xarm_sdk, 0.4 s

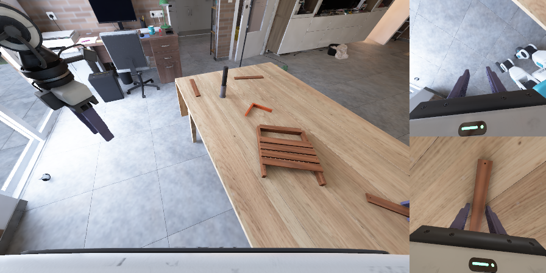R 255 -754 13, 0 0 -100, -90 44 0, 48. L 426 316 258, 0 0 -100, -49 -87 0, 50. Base. Head 0 50. Camera 147 0 572, 64 0 -77, 0 -100 0
right.set_servo_cartesian([254.8, -753.6, 13.1, 179.8, 0.2, -116.4])
right.set_gripper_position(318)
left.set_servo_cartesian([425.7, 315.8, 258.1, -179.9, 0.1, -29.1])
left.set_gripper_position(332)
base.move(0.0, 0.0, 0.0)
head.move(-0.1, 50.0)

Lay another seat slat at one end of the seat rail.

right.set_servo_cartesian([253.6, -753.8, 12.9, 179.8, 0.2, -116.4])
right.set_gripper_position(52)
left.set_servo_cartesian([425.6, 315.5, 257.6, -179.9, 0.2, -29.1])
